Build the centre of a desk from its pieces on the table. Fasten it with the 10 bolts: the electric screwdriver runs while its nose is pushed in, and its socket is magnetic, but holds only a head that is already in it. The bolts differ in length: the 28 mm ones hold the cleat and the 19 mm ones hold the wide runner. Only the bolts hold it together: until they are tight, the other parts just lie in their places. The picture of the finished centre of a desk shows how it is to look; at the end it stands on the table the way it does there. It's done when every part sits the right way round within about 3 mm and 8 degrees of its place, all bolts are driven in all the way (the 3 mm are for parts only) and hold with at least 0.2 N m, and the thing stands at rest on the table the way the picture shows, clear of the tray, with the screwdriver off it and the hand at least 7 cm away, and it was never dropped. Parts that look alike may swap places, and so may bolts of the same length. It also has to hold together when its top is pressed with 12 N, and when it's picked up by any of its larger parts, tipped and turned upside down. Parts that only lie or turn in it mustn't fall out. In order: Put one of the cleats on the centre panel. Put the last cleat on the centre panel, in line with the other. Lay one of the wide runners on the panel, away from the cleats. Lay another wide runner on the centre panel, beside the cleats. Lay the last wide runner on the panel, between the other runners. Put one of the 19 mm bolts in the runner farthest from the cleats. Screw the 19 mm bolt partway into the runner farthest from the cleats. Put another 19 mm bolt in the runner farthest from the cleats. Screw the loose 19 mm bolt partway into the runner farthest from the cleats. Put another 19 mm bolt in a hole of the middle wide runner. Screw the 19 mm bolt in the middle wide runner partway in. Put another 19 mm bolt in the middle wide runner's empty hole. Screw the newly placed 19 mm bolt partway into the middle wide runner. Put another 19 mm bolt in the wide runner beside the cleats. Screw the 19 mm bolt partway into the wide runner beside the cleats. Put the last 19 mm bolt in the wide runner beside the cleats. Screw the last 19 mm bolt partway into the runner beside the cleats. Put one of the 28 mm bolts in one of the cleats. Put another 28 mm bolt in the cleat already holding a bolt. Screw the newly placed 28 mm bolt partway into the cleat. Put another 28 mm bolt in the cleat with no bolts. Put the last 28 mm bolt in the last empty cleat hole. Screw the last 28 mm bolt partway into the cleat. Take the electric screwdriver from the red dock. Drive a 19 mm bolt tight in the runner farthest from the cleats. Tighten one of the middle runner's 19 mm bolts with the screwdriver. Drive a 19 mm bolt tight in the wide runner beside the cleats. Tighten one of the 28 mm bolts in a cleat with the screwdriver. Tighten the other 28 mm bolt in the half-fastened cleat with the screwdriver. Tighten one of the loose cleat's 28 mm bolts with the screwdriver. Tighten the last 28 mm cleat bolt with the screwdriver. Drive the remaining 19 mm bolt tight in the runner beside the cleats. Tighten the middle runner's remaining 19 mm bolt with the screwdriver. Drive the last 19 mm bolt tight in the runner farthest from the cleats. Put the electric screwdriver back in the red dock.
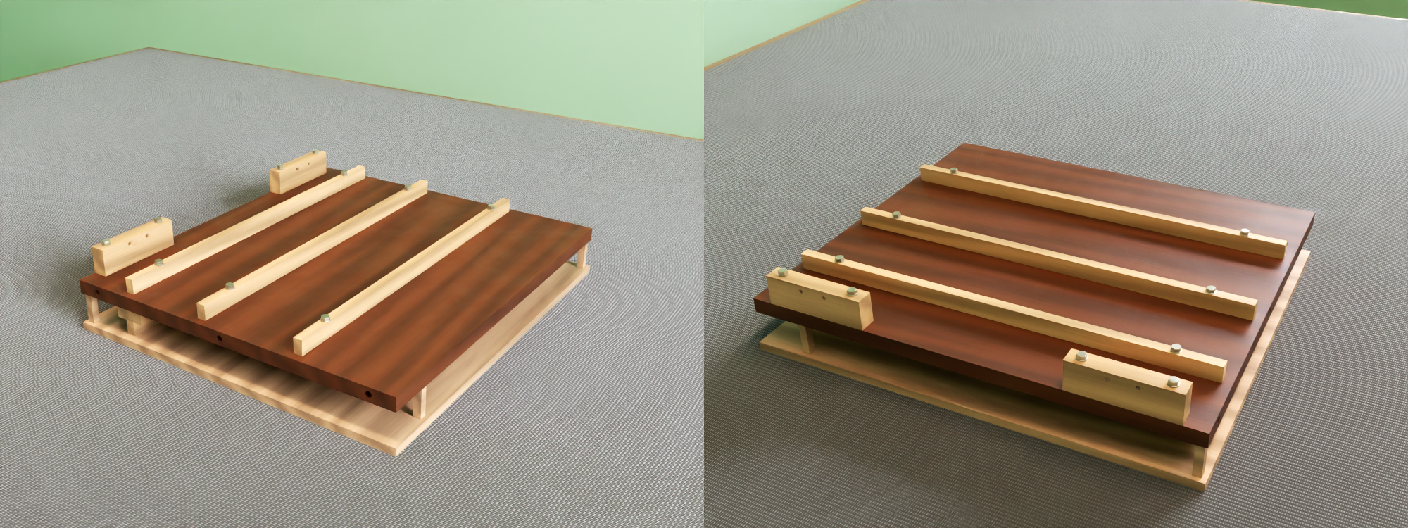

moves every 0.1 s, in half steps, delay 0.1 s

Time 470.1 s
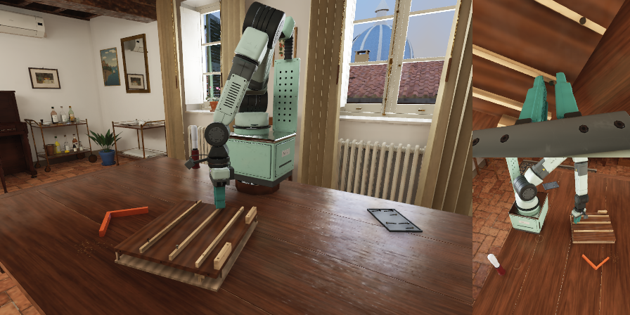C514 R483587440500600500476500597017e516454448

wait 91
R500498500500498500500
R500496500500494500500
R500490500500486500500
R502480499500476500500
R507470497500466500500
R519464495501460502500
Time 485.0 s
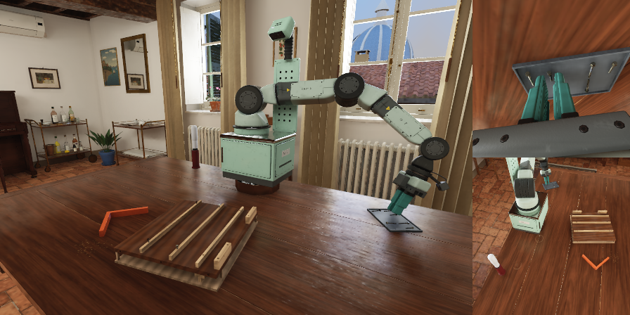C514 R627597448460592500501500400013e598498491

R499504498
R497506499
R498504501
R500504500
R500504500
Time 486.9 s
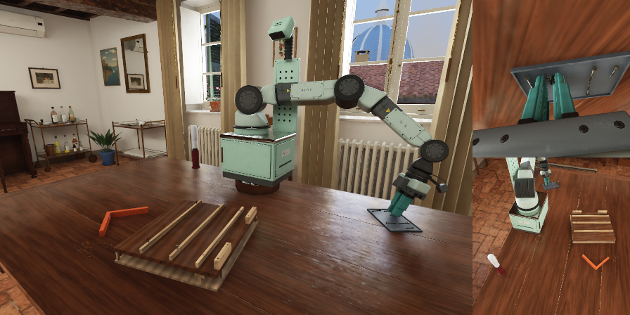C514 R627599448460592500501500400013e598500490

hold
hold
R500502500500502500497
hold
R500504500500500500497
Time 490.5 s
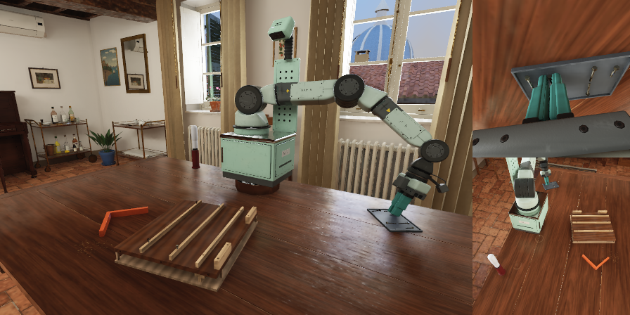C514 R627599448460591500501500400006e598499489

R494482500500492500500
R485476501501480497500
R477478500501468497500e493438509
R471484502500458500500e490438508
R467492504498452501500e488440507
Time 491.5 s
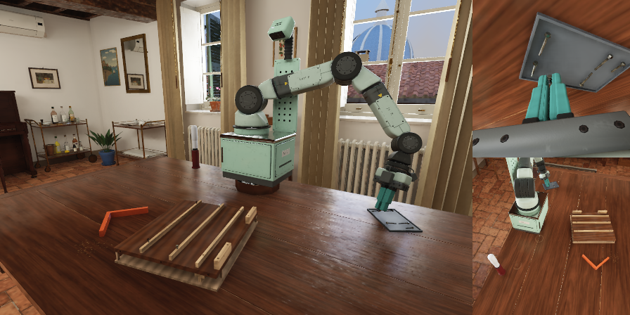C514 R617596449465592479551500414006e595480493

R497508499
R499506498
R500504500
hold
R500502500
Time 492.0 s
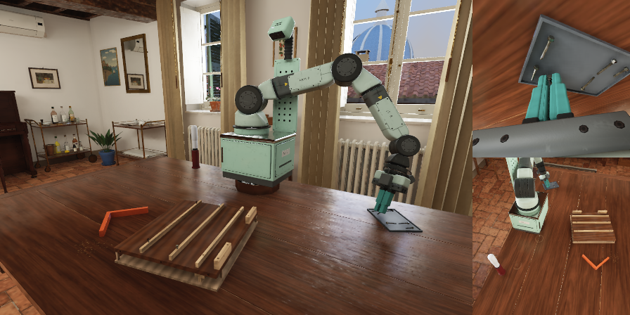C514 R616598449465591478552500415006e595481492

hold
hold
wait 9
R500502500
hold
R500504500
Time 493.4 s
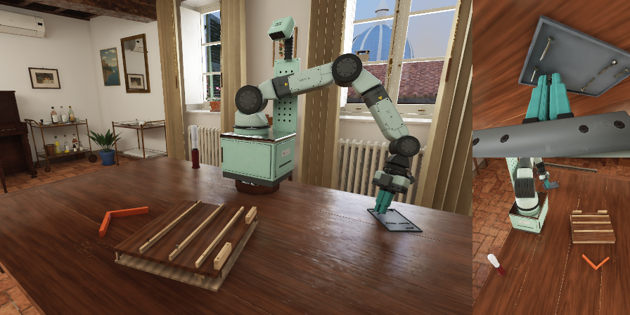C514 R616598449465591478552500415006e595481492

hold
R500502500
R500502500
R500504500
hold
R500504500
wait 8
R500504500502500499507
hold
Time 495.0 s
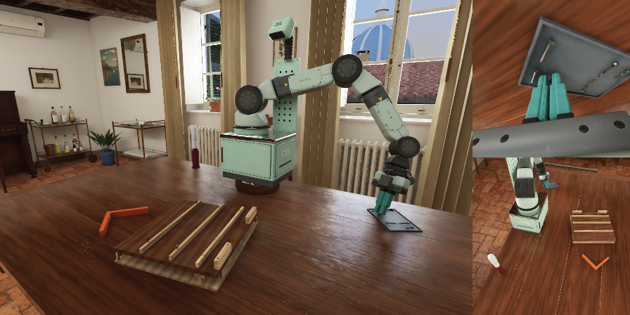C514 R616599449465591478552500415006e596482492

hold
hold
hold
hold
hold
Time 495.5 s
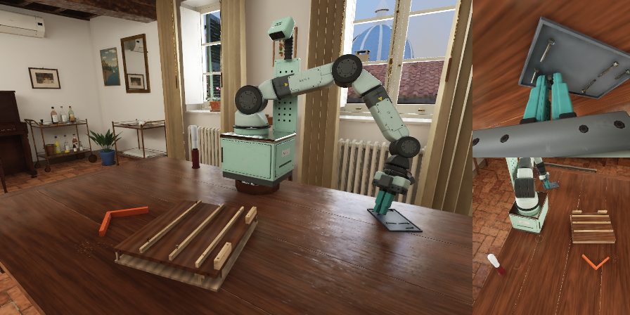C514 R616599449465592479552500415012e595482492

hold
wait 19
Re494500485
Re489498470
Re485500465
R500502500e486500469
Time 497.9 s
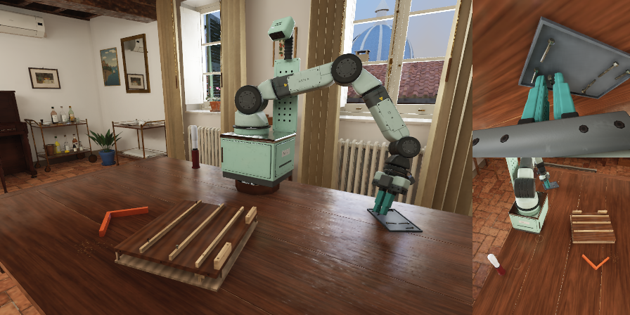C514 R616599449465591479552500415013e594481489

R499498498
R500492500498500501500
R501484502496500506500
R503478501492502514500
R503478501487502522500
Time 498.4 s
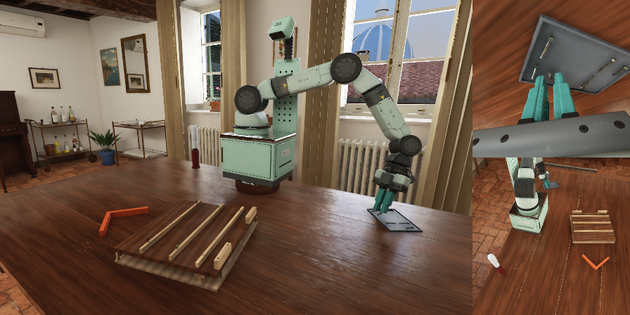C514 R617596449463590477552500415013e593480486

R503484503482502531500
R503494501479502534500e525564527
R500502500481502529500e515566507
R497508499488502519500
R497510497493502511500
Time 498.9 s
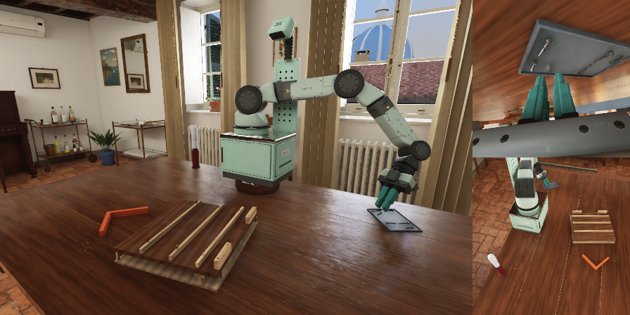C514 R617594450441573466550500413013e598493492

R497508497496500506500e500520496
R497506499
hold
hold
hold
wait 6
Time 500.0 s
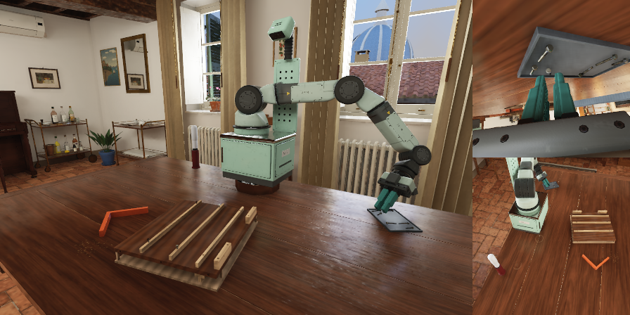C514 R616596449438570464550500413013e599498492

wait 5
R501502502
R501504502
R500504500
R500504500
R500504500
R500504500
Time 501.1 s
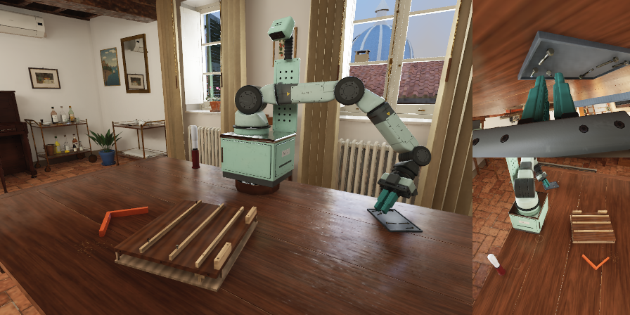C514 R617597449438570464550500413013e599499492

hold
R500504500
hold
R500504500
hold
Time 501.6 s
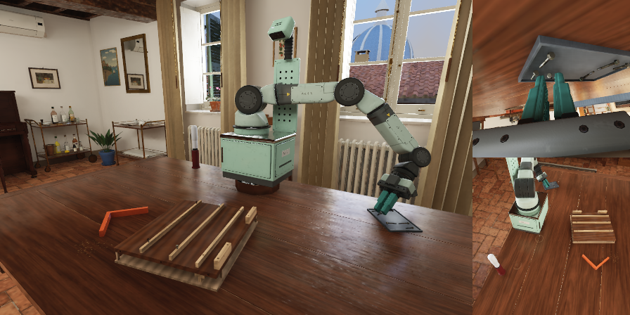C514 R617597449438570464550500413013e599500492

R501504502
hold
R500504500
R500504500
hold
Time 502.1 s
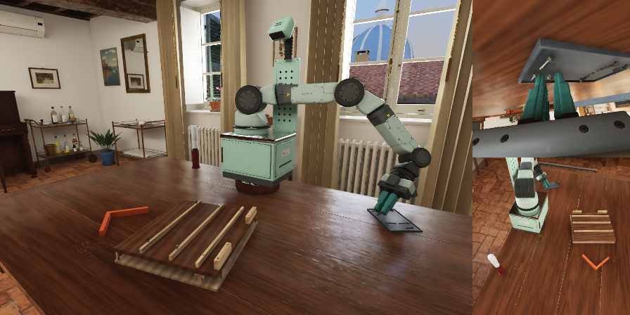C514 R617598449438570464550500413013e599500492

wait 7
R498504501500500500497
hold
hold
hold
R500504500502500499497
hold
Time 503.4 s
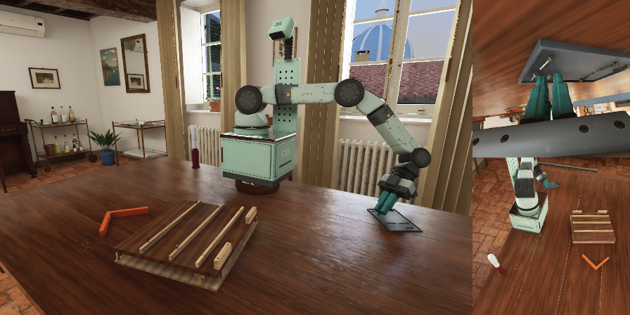C514 R617598449438569464550500413006e599501492

hold
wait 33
R500500500
R497492499
R491478493504498500500
R483466483510494503500
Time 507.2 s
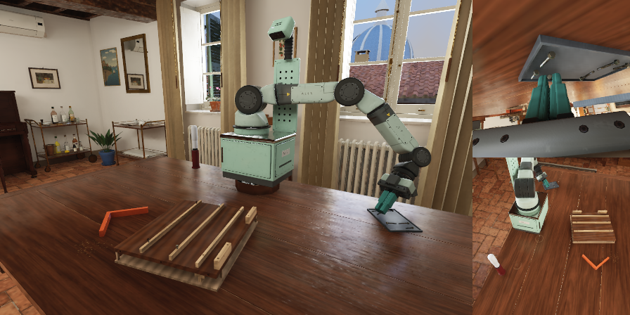C514 R616597449438570464550501413006e599500492

R466460468517488506500
R453460454525482510500
R437462442532478511500
R428464435537474512500
R426468434538474511500
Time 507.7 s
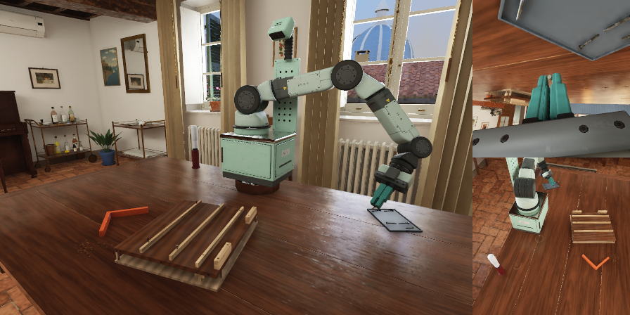C514 R604586438438572470562523425006e593486483

R424470435538472511500
R420470436538472511500
R421472438538472509500
R419474439538472509500
R417476439537472507500
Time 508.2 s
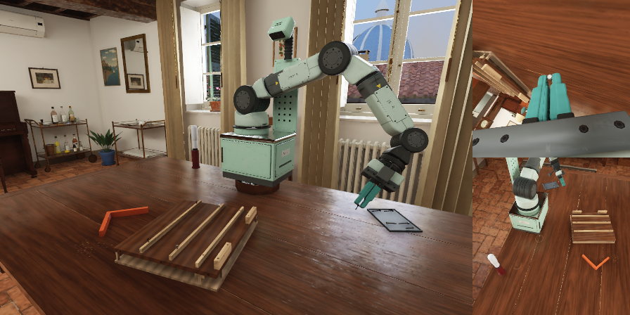C514 R583578421438576481575551457006e577474467

R413480441537472507500e427480444
R414482443536472505500
R415484445538472505500
R414486449537470503500
R408488449537470503500
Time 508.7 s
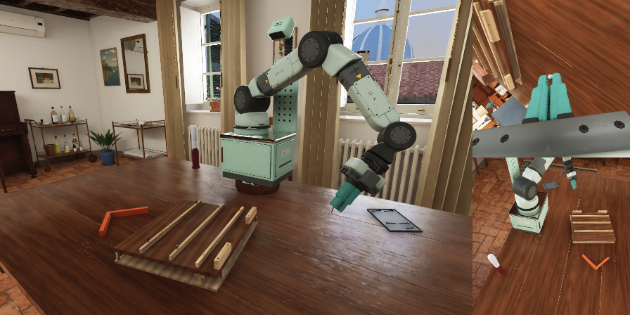C514 R559573405438578491578563498006e559469453

R407490452537470501500
R406494455536470499500
R406498455536470499500
R402500456536470499500
R403500458538470498500
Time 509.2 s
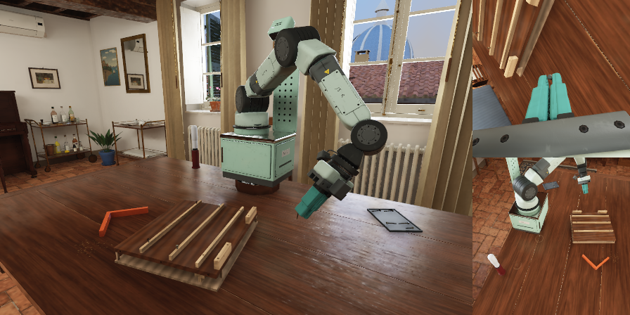C514 R533572393439579501573555541006e539469444

R400502461537470497500
R400504463536470495500
R400506467536468495500
R401508469535468495500
R401510471534470494500
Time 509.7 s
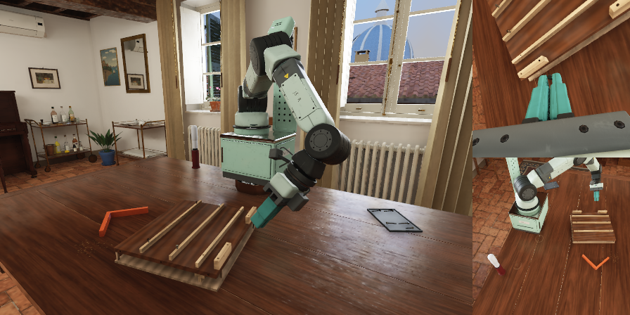C514 R505573384441580512558532575006e520474437

R399510472535470491500
R410516477531472492500
R425522482526476495500
R446528488518484495500
R469532492511490496500
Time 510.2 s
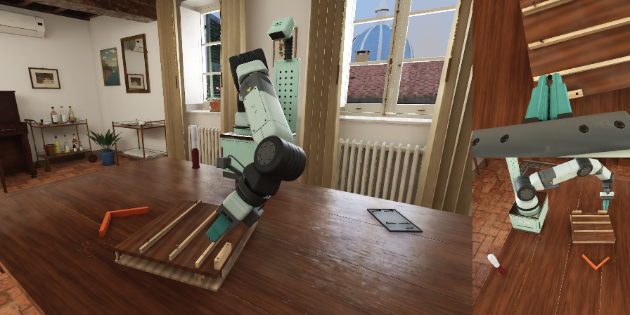C514 R482577378443579520538504592006e506485434

R488530496
R497524499
R502516499
R502508499
R500504500
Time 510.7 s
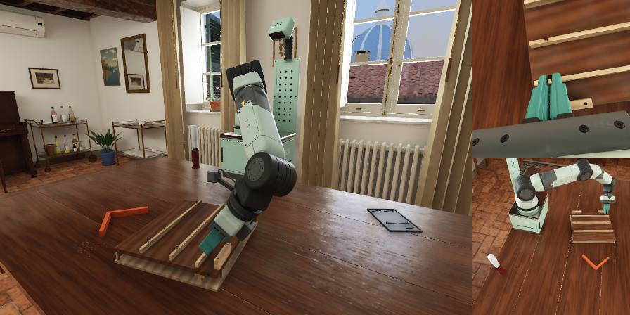C514 R479583377443579521536500593006e504493433

hold
R500502500
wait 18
R500502500
R501504502
R501504502
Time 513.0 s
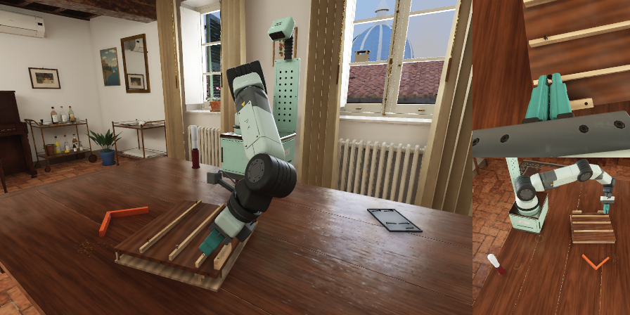C514 R479584377443579521536500593006e504493433

hold
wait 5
R500502500
R500506500
R500508500
R500506500
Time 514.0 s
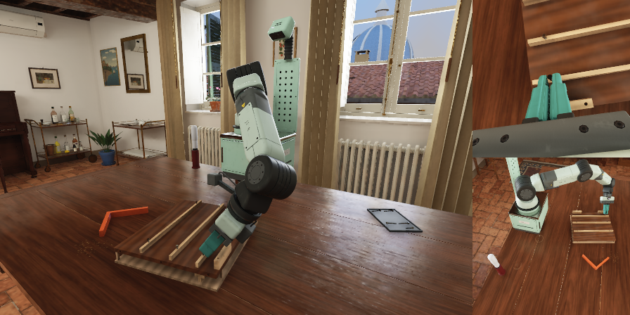C514 R479585377443579521536500593006e504494433

R500506500
R500506500
R500506500
R500506500
R500506500
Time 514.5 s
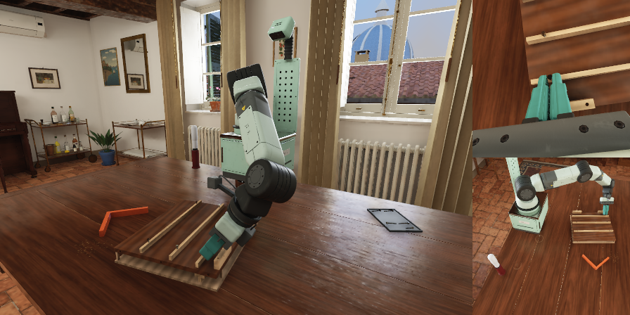C514 R479587377443579521536500593006e504495432

R500506500
hold
R500502500
hold
hold
Re519498499
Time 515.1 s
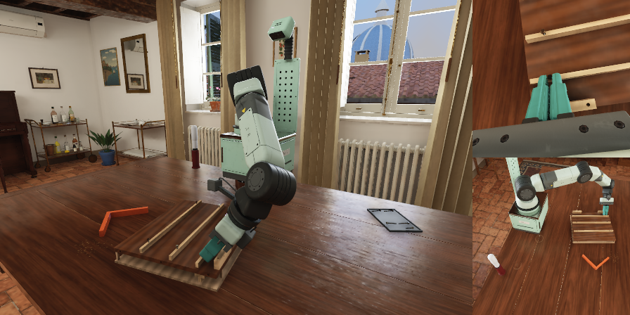C514 R479588377443579521536500593006e504496432

hold
hold
hold
R502502499
hold
hold
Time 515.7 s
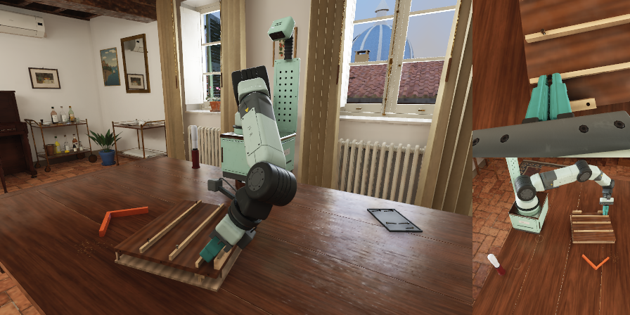C514 R480588377443579521536500593006e507496432

R500500500
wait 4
R500502500
hold
hold
hold
R500504500
hold
hold
hold
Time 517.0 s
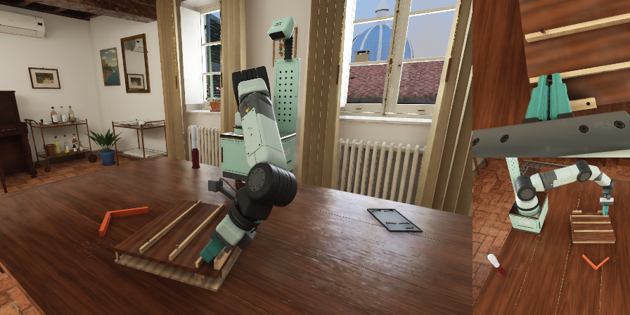C514 R480588377443579521536501593006e507496432

hold
hold
Re511500500
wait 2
R500502500
hold
R499502498
R500502500
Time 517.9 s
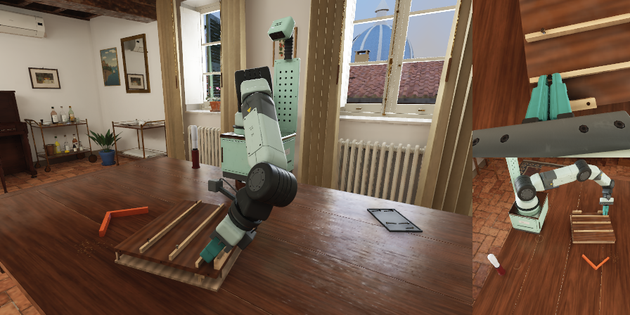C514 R480588377443579521536500593006e508496432

R499502503
hold
R499502503
hold
R501502504
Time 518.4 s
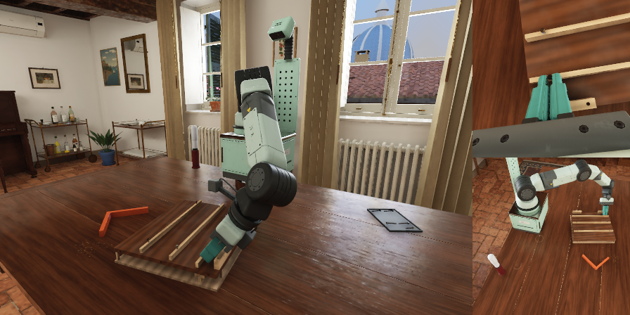C514 R480588377443579521535501594006e508496432

hold
hold
R502502499
hold
R501502497
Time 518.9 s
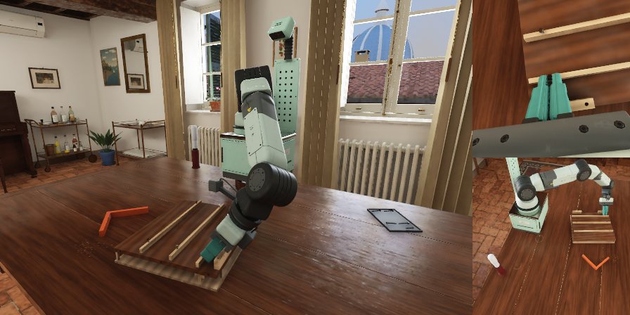C514 R480588378443579521536500593006e509495432

R500502496
hold
R500500500
hold
R500502500
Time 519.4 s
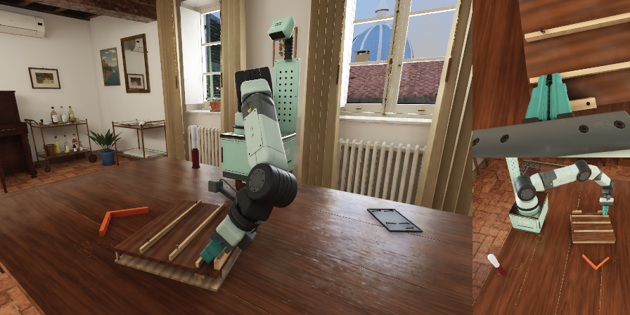C514 R480589377443579521535500593006e509496432

R500502500
hold
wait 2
Re522500500
hold
R500502500500500500509
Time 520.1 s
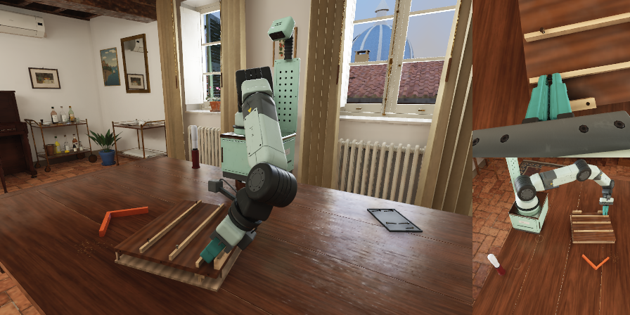C514 R480589377443579521536500593006e510496432

hold
hold
hold
hold
hold
hold
